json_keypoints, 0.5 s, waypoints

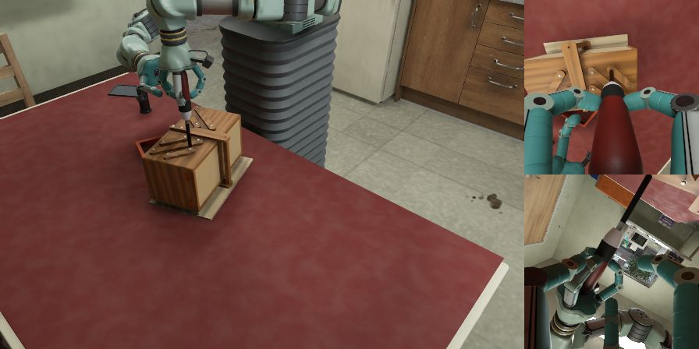R 596 131 330, 15 98 -11, -99 15 0, 70, tips 0 -43 147, 37 21 146, -38 21 147. L 621 201 328, 0 4 -100, 70 71 3, 26, tips 0 22 132, 19 -10 132, -16 -9 131. Base. Camera 1199 1000 835, -58 -54 -61, -67 74 -1
{"right": {"points": [578.0, 12.7, 343.2, 640.9, 123.6, 330.5, 551.9, 137.5, 330.3], "thumb": [0.0, -43.0, 146.9], "index": [37.1, 21.4, 146.5], "middle": [-37.7, 21.4, 146.6]}, "left": {"points": [620.7, 196.8, 447.7, 636.9, 217.4, 328.4, 604.7, 184.9, 327.2], "thumb": [0.0, 22.4, 131.9], "index": [19.2, -9.9, 131.6], "middle": [-16.2, -9.1, 131.3]}, "base": [0.0, 0.0, 0.000]}

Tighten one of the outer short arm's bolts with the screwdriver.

{"right": {"points": [577.7, 12.5, 343.4, 640.8, 123.4, 330.6, 551.4, 137.4, 330.4], "thumb": [0.0, -43.3, 147.2], "index": [37.6, 21.4, 145.9], "middle": [-38.0, 22.1, 146.4]}, "left": {"points": [616.2, 198.6, 441.6, 633.8, 205.1, 322.1, 603.2, 199.3, 321.3], "thumb": [1.0, 6.5, 119.9], "index": [-0.7, 5.1, 112.8], "middle": [-5.1, -4.2, 124.8]}, "base": [0.0, 0.1, 0.000]}
